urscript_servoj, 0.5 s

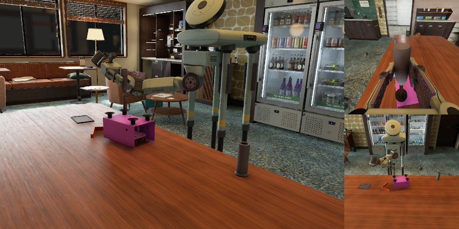R joints 59 78 -59 93 -42 82 -53, 715 55 268, -6 94 -35, 100 7 0, 31. Torso joints 573. Base. Camera 1324 1181 419, -61 -76 -24, -78 62 2
servoj([1.0244, 1.3619, -1.0261, 1.6196, -0.7291, 1.4251, -0.9218])
rq_move(189)
set_torso([0.573])
set_base([0.000, 0.000, 0.0000])

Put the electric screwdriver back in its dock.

servoj([0.9308, 1.4263, -1.0234, 1.5579, -0.7260, 1.3769, -0.8974])
rq_move(255)
set_torso([0.578])
set_base([0.000, 0.000, -0.0001])
